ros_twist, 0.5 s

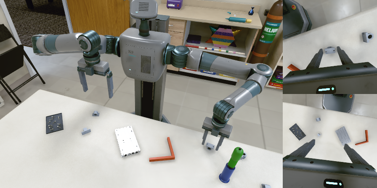R 517 -68 312, 0 0 -100, 0 100 0, 128. L 408 512 30, 0 0 -100, 17 99 0, 62. Base. Camera 1135 379 889, -73 -27 -63, -35 94 1

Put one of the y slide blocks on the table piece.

right_twist: {linear: {x: 0.000, y: 0.000, z: 0.000}, angular: {x: 0.00, y: 0.00, z: 0.00}}
right_gripper: {position: 0.128}
left_twist: {linear: {x: 0.000, y: 0.000, z: 0.000}, angular: {x: -0.02, y: 0.00, z: 0.00}}
left_gripper: {position: 0.031}
cmd_vel: {linear: {x: 0.000, y: 0.000}, angular: {z: 0.000}}
